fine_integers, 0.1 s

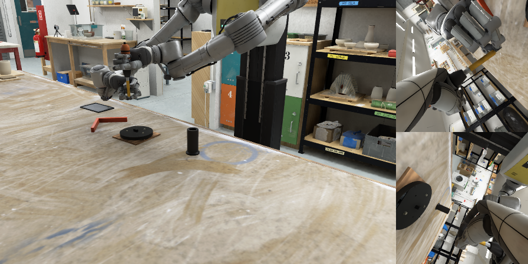R 619 -114 155, 57 79 -21, -80 60 7, 0, tips 19 46 122, 20 57 123, 7 48 68, -11 46 61. L 682 -87 279, 95 31 -7, -31 95 5, 0, tips 22 -64 115, 22 -41 73, 6 -40 72, -10 -37 66. Base. Camera 1307 857 457, -69 -63 -35, -67 74 1
61927,-11369,15527,-7750,16705,7283,0,1884,4577,12250,1954,5689,12314,729,4817,6804,-1100,4636,6052,68195,-8703,27860,-2222,16302,2794,0,2249,-6402,11522,2158,-4063,7263,610,-3987,7212,-1024,-3701,6583,0,0,0

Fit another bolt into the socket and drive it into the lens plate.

61908,-11365,15550,-7752,16701,7284,0,2284,5277,11849,2025,5317,12144,728,4812,6792,-1099,4643,6054,68173,-8632,27748,-2244,16337,2783,0,2447,-7106,11051,2160,-4962,6067,594,-4986,6358,-1114,-4482,5956,-4,-11,1
